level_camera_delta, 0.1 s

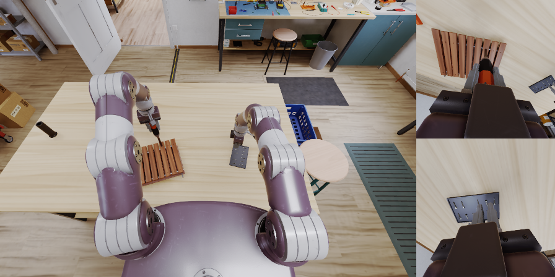R 165 869 532, 0 100 0, 19 0 98, 12. L -271 711 534, 0 100 -2, 95 0 31, 31. Base. Camera 1693, 0 83 55, 100 0 0

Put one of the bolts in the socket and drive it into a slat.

R500500500 L500501499500500500469 B500500500
